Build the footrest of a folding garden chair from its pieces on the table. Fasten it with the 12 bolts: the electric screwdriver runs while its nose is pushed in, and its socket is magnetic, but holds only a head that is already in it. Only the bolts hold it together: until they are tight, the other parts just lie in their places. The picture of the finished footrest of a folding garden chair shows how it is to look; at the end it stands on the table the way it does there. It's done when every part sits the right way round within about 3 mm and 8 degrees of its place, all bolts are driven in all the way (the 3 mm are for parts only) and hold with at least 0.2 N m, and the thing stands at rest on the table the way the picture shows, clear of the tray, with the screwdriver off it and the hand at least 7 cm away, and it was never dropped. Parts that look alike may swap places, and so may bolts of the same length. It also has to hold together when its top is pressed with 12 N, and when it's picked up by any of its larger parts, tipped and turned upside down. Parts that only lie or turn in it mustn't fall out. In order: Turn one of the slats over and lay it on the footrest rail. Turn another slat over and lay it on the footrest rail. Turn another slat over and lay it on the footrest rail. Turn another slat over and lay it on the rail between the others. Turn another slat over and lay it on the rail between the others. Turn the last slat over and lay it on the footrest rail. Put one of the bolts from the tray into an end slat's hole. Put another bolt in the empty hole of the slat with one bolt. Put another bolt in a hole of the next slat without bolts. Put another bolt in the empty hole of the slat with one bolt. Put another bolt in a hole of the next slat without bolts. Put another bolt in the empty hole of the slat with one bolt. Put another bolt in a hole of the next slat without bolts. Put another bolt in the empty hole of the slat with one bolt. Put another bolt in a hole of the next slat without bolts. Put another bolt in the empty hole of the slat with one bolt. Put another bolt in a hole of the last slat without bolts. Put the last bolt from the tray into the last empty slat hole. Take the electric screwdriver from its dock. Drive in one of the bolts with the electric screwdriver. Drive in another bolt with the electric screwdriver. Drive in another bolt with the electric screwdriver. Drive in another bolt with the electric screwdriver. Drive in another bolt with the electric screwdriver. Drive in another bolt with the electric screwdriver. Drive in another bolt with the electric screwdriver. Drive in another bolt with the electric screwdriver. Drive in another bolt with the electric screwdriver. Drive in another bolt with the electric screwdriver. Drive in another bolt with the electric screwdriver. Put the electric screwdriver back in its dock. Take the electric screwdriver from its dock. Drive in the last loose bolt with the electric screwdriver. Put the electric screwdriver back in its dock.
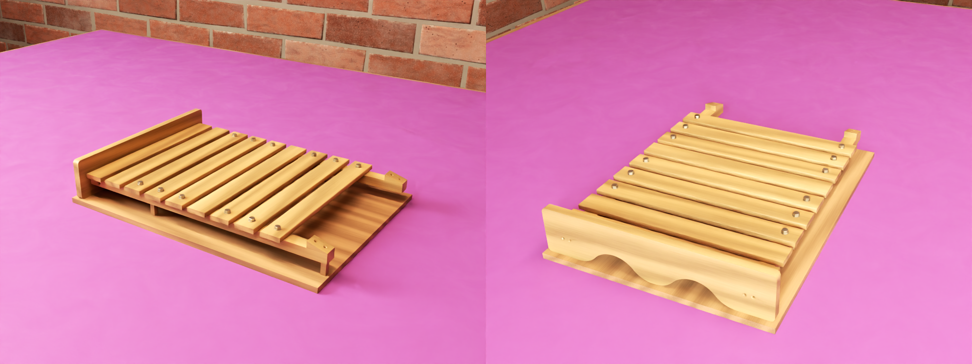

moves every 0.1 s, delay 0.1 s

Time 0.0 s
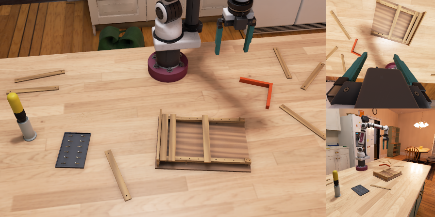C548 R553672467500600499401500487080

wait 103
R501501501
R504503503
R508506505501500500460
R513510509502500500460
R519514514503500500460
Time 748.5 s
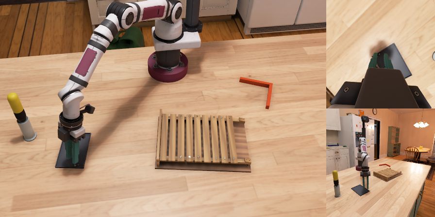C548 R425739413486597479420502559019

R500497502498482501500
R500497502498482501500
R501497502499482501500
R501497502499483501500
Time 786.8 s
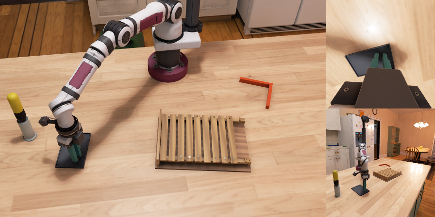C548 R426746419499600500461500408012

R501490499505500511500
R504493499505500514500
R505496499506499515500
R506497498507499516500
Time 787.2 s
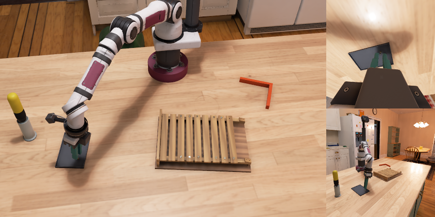C548 R427742419481598507461500408012

R507498498507500516500
R508498498507500516500
R508498497507499516500
R508498497507499516500
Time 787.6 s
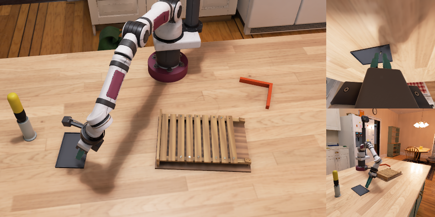C548 R430741418459589517462500407012

R508497497507499516500
R507496496506499516500
R507497497506500516500
R506498498505500514500
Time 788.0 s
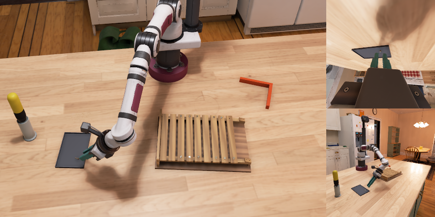C548 R433739416439575525463501407012

R505500498505500512500
R503503499504499509500
R500505500503499507500
R499505500502500506500
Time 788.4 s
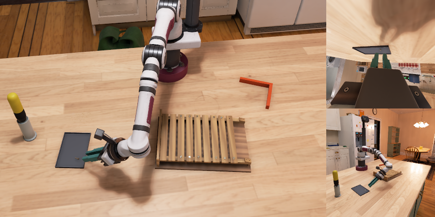C548 R435739416427562529464501407012

R499506500
R499505501501500501500
hold
hold
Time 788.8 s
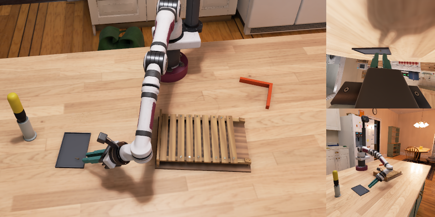C548 R434741416425558530463501407012

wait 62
R499500500
R498501501499501499500
R495502502498502496500
R491502503498503494500
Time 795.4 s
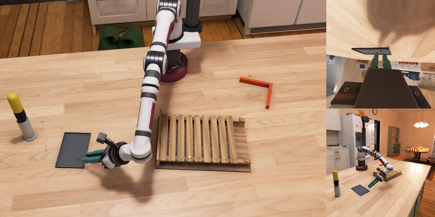C548 R434741416425559530463501407012

R488503504497504493500
R487505505497504492500
R487506505497504493500
R490506504498503495500
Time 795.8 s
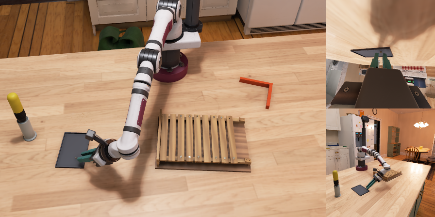C548 R429743418434568532458501409012

R493507503
R496506501499500499500
R498504500499500500497
R499502500
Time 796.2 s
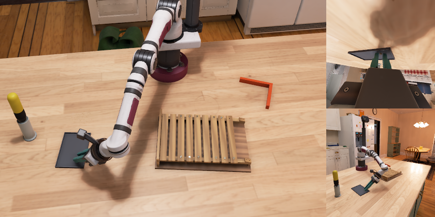C548 R426746419438571532455501410012

hold
R500500500500500500497
hold
hold
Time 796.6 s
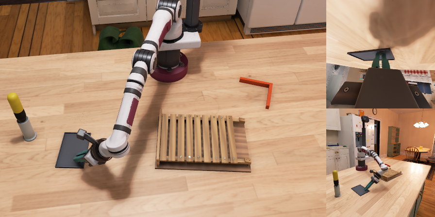C548 R426746419438571532455501410006

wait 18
R500498501
R500494501
R502486501500500499500
R506479502500499498500
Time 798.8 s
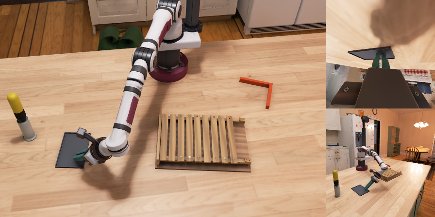C548 R426744420438572532455501410006

R513476504500498496500
R521476506500498494500
R531478508500496490500
R541481510500495487500
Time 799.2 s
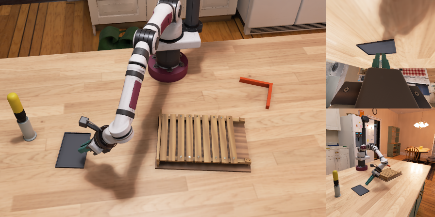C548 R433734421442576529459503409006

R547485512499494484500
R549489513499493483500
R550491514500493482500
R550492514500493482500
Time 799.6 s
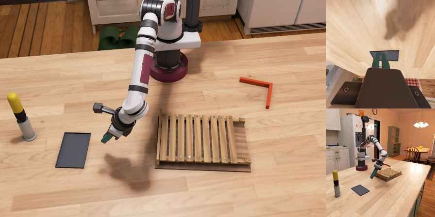C548 R453728426457588522471509405006

R550493514499493482500
R551494514499494482500
R553494514500493482500
R553493515500493482500
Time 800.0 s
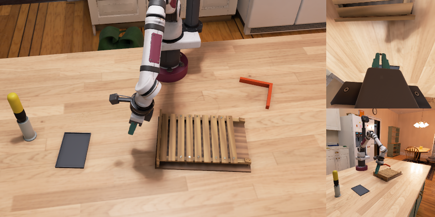C548 R475725432479596516484513402006

R553493515500493482500
R552494515499493482500
R551495515499493482500
R551497515500492481500
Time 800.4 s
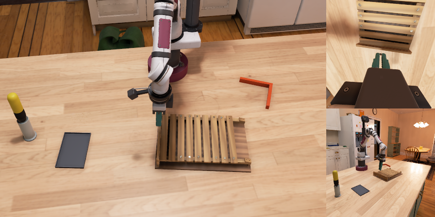C548 R498723439501599513498513401006

R551499515500492481500
R551499515499493482500
R552499514499493482500
R553498514499492482500
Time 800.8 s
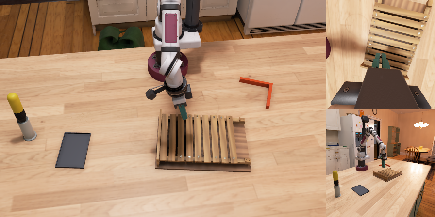C548 R521722445525596513512510401006

R552499514499492482500
R550500515499493482500
R547504515499494484500
R543509513499495487500
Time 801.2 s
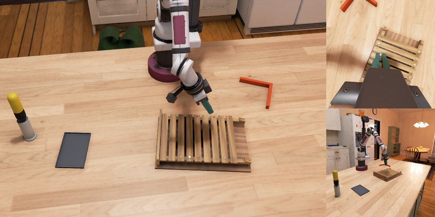C548 R543722451546588515525504403006

R537514511500497490500
R529517509500498494500
R519519506
R510519502499500498500
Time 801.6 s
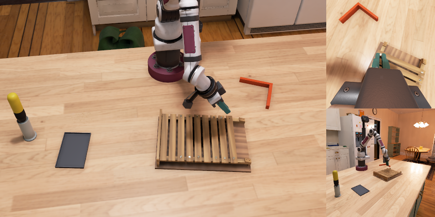C548 R557729456554582517530500405006

R504516500
R502511500500500499500
R501506500
hold
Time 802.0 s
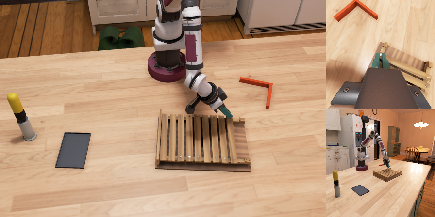C548 R559735456555581517530500405006

hold
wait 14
R500502501
R500505501
R500505500
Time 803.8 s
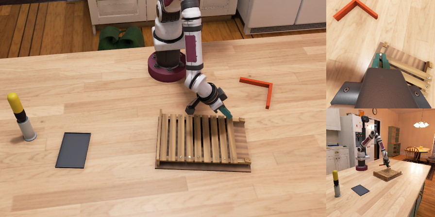C548 R559735456556581517530500405006

R500504500
hold
hold
hold
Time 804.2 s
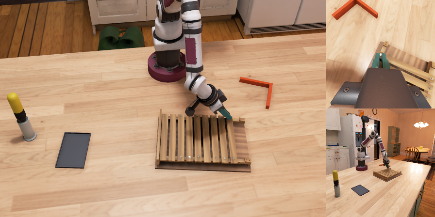C548 R559737456556581517530500405006

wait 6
R500502500
R500504500
hold
hold
hold
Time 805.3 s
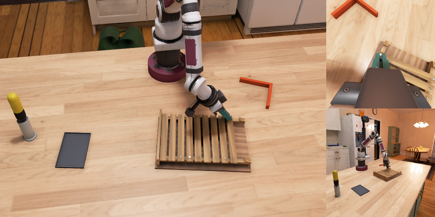C548 R559738456556581517530500405006

hold
hold
hold
hold
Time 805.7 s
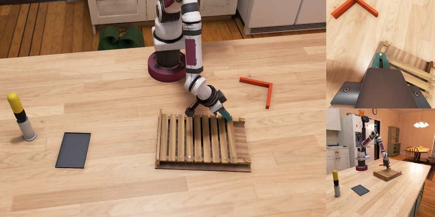C548 R559738456556581517530500405006

hold
hold
R500500499
hold
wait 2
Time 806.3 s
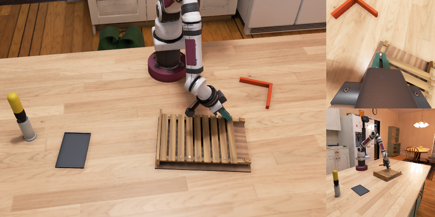C548 R559738456556581517530500405006

hold
hold
hold
hold
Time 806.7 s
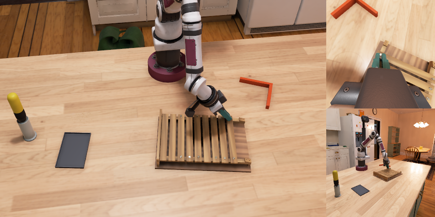C548 R559738456556581517530500405006

hold
R500500500500500500505
hold
hold
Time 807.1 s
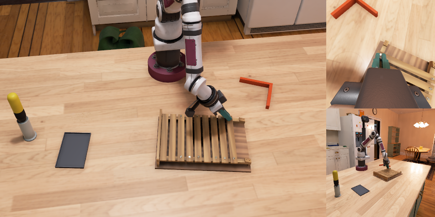C548 R559738456556581517530500405006

hold
R500499500
R500497500
R500495500
